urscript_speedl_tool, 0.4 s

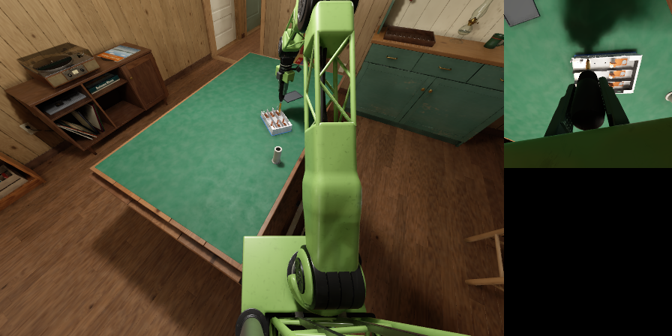R 182 597 992, 1 100 0, 51 0 -86, 37. Base. Head 0 54. Camera 773, 0 81 59, 100 0 0

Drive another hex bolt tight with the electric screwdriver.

speedl(in_tool([0.006, 0.000, 0.036, 0.00, 0.00, 0.00]), a=5)
rq_move(254)
set_base([0.000, 0.000, 0.000])
set_head([0.00, 0.00])
